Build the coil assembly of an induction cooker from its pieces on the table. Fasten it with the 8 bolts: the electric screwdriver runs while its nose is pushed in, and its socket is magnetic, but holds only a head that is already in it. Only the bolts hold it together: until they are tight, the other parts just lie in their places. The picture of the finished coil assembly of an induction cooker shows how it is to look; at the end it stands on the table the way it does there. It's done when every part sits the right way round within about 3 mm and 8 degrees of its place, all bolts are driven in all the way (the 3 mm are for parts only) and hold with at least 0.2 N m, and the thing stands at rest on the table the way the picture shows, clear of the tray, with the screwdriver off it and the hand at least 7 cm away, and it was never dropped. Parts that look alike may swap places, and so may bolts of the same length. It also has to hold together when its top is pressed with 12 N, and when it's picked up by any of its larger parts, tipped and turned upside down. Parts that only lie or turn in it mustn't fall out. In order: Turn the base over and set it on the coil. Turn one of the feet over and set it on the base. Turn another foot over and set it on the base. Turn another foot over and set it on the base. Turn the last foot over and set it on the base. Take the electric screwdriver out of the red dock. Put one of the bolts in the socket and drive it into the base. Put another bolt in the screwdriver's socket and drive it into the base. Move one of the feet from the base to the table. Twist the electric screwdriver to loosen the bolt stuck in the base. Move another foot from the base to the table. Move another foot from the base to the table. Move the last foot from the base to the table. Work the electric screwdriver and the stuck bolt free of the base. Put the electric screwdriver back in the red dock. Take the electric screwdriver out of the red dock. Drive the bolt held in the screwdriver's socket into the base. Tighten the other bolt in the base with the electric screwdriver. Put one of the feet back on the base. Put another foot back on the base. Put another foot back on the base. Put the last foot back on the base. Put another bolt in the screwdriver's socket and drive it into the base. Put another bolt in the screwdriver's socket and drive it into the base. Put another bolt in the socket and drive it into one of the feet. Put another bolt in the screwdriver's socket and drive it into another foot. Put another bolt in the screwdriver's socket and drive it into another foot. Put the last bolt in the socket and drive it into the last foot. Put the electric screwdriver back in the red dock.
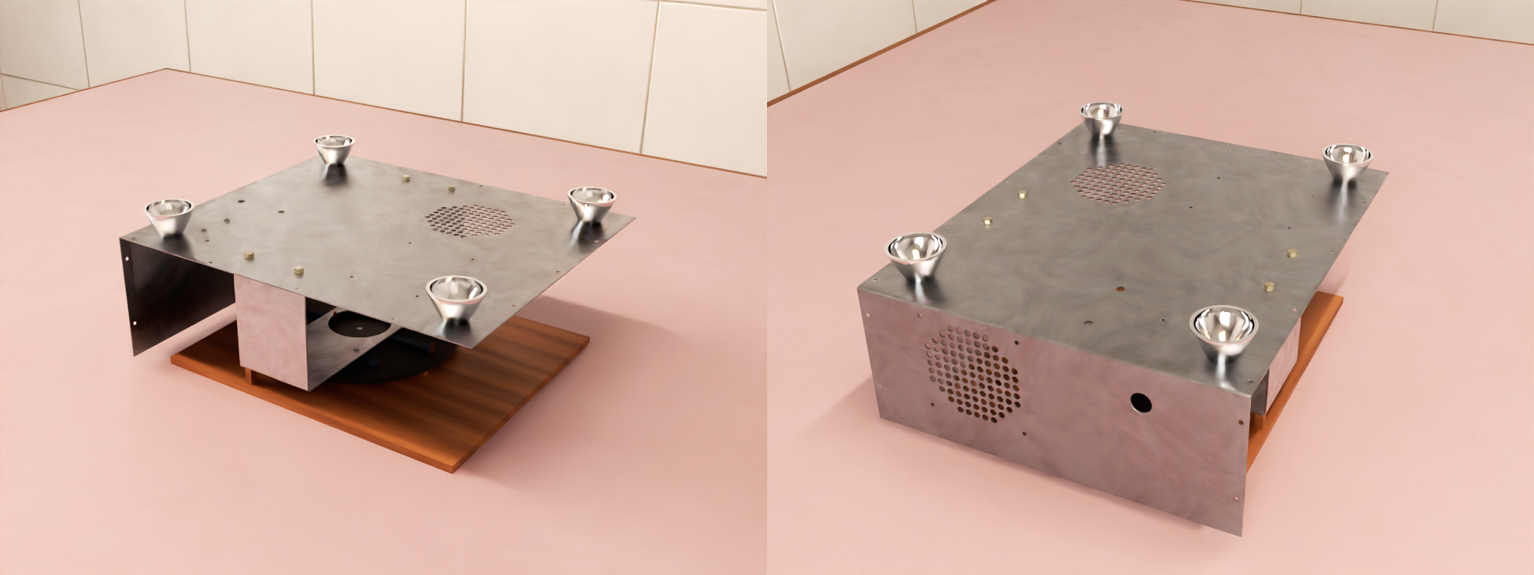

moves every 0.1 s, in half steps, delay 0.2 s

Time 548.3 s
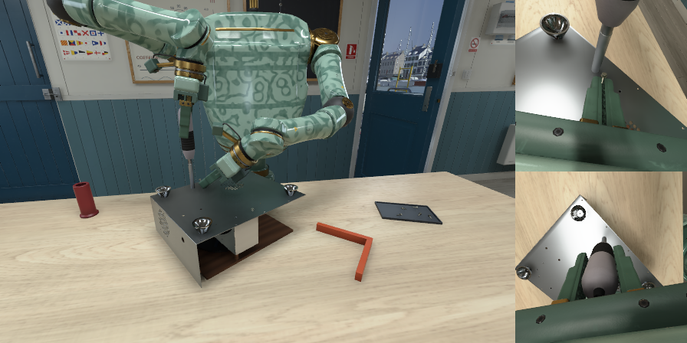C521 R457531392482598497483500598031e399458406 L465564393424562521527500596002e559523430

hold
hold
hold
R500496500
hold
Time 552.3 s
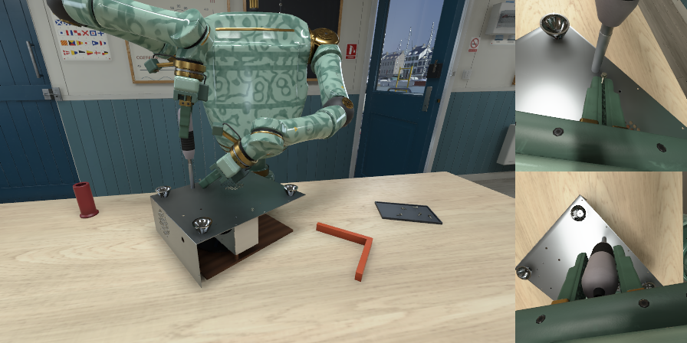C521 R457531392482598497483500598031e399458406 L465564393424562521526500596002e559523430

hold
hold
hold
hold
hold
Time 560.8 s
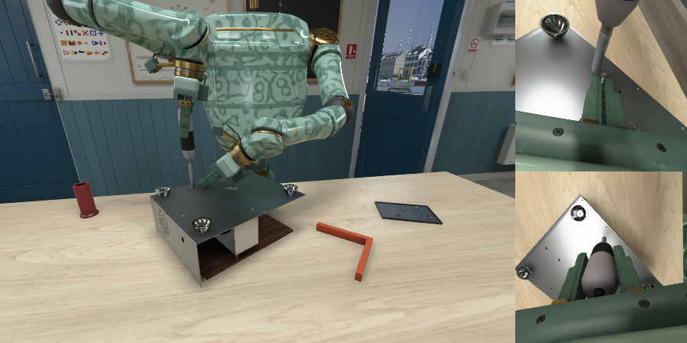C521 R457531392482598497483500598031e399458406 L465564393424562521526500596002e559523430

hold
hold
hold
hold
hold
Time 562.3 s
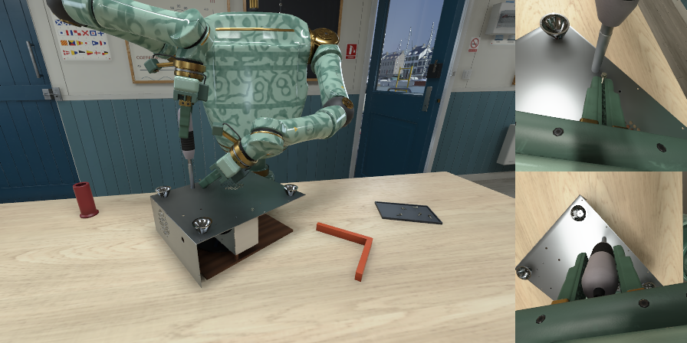C521 R457531392482598497482500598031e399458407 L465564393424562521526500596002e559523430

R500492500500492500500
R500492500500492500500
hold
R500492500500496500500
hold
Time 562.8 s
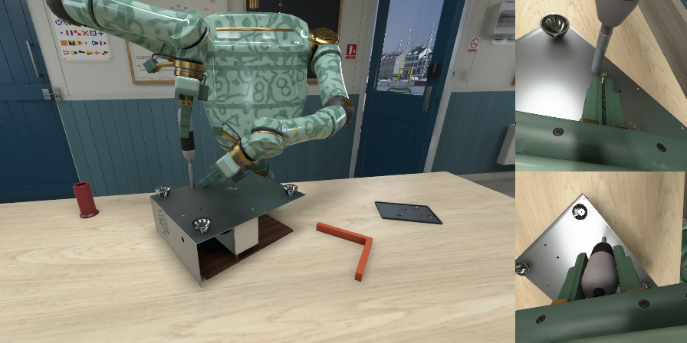C521 R457531392482598496476500597031e398458407 L465564393424562521527500596002e559523430

hold
hold
hold
hold
hold
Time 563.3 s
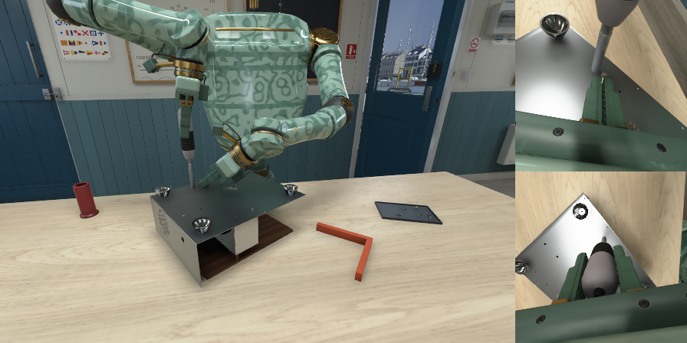C521 R457531392482598495475500597031e398458407 L465564393424562521527500596002e559523430

hold
hold
hold
hold
hold
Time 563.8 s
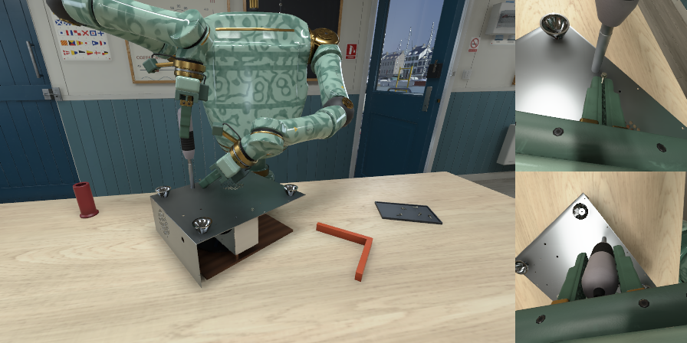C521 R457531392482598495475500597031e398458407 L465564393424562521527500596002e559523430

hold
hold
hold
hold
hold
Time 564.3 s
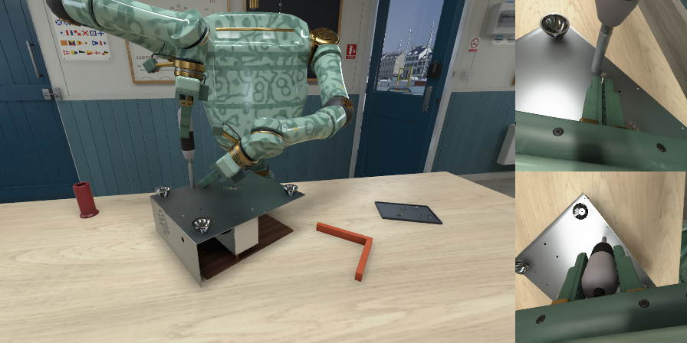C521 R457531392482598495475500597031e398458407 L465564393424562521527500596002e559523430

hold
hold
hold
hold
hold
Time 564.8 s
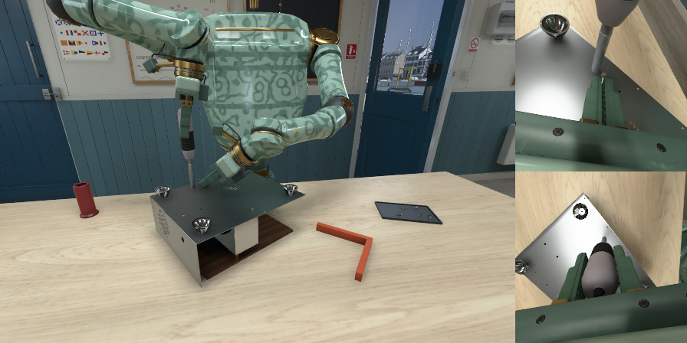C521 R457531392482598495475500597031e398458407 L465564393424562521527500596002e559523430

hold
hold
hold
hold
hold
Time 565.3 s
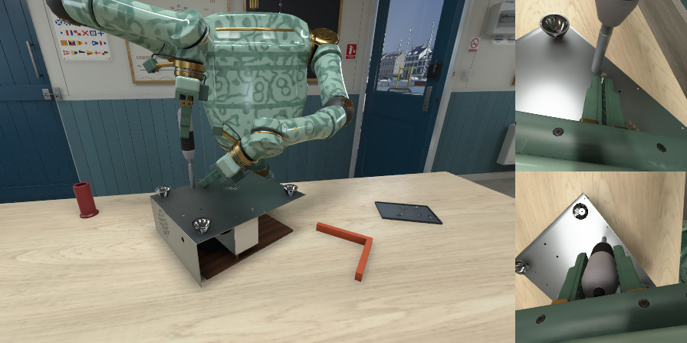C521 R457531392482598495475500597031e398458407 L465564393424562521527500596002e559523430

hold
hold
hold
hold
hold
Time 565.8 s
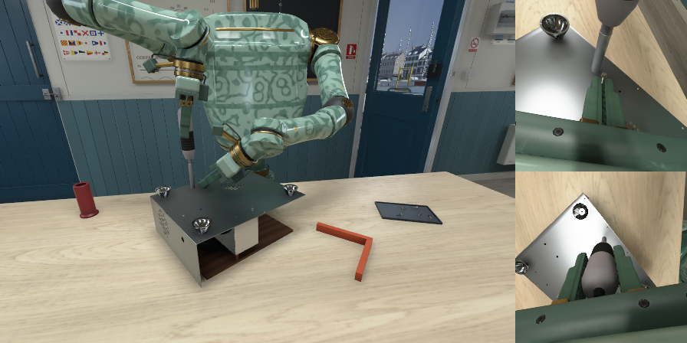C521 R457531392482598495475500597031e398458407 L465564393424562521527500596002e559523430

R500494500
R500498500
R500500500
R500504500
R498506501
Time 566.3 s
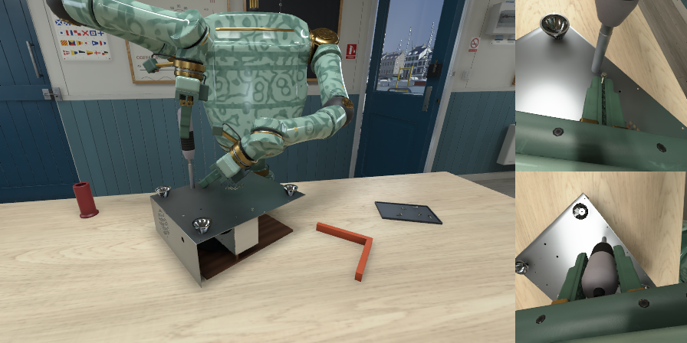C521 R457531392482598495475500597031e399458407 L465564393424562521526500596002e559523430

R498508501
R498510501
R500510500
hold
R498510501
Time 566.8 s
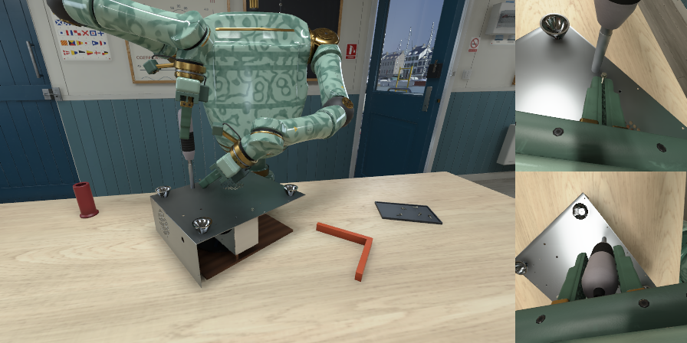C521 R457532392482598495474500597031e399458406 L465564393424562520526501596002e559523430

hold
hold
hold
hold
hold
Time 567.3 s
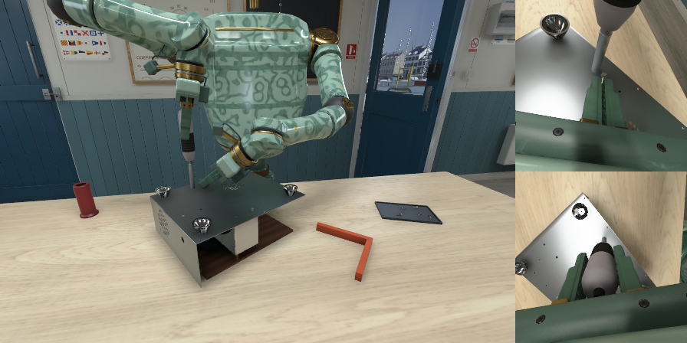C521 R457532392482598495476500597031e399459406 L465564393424562520526501596002e559523430

hold
hold
hold
hold
hold
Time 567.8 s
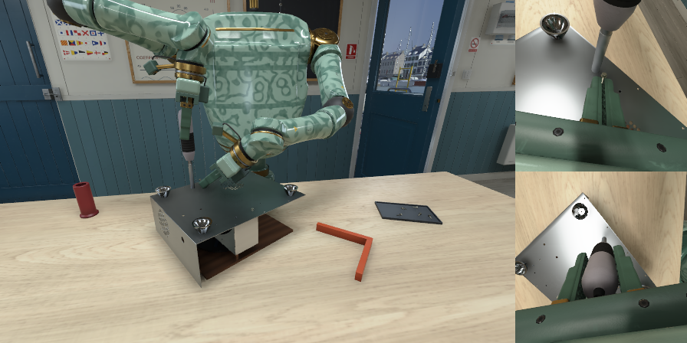C521 R457532392482598495476500597031e399458406 L465564393424562520526501596002e559523430

Re495518499
Le497504502
hold
hold
hold
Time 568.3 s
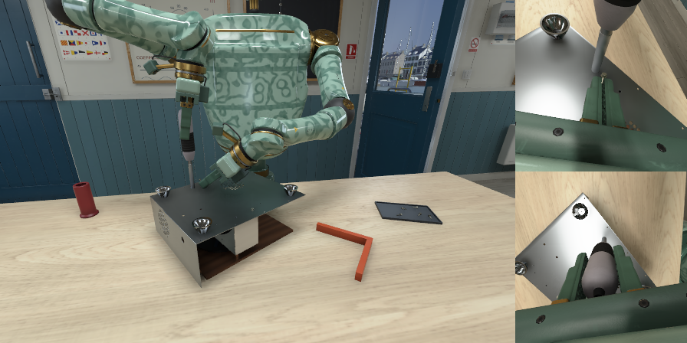C521 R457532392482598495475500597031e398459406 L465564393424562520526501596002e559523430

hold
hold
hold
hold
hold
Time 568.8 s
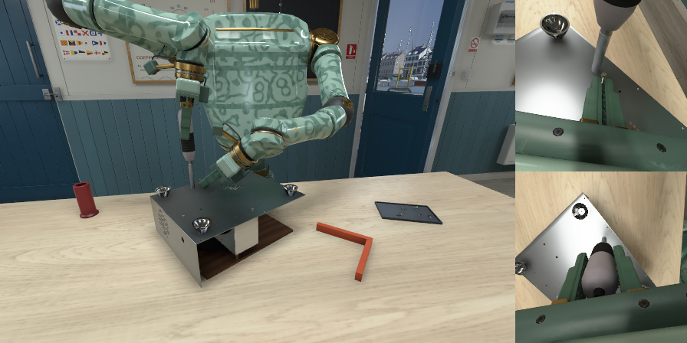C521 R457532392482598495475500597031e398459406 L465564393424562520526500596002e559524430

hold
hold
hold
hold
hold
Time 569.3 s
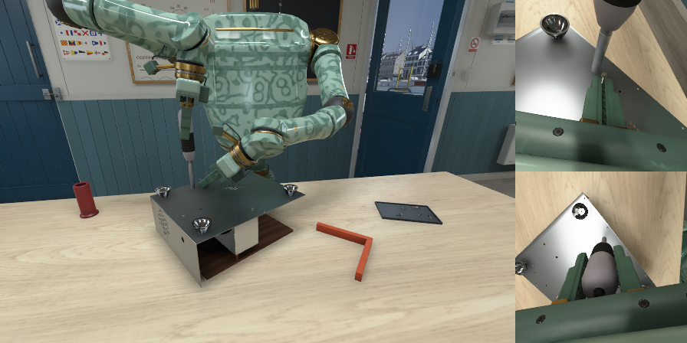C521 R457532392482598495475500597031e398459406 L465564393424562520526500596002e559524430

hold
hold
hold
hold
hold
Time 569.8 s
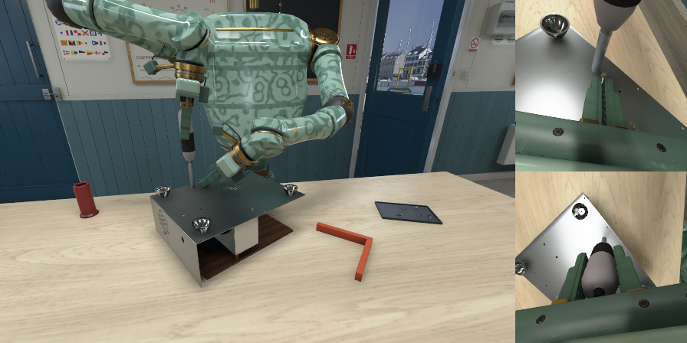C521 R457532392482598495475500597031e398459406 L465564393424562520526500596002e559524430

hold
hold
hold
hold
hold
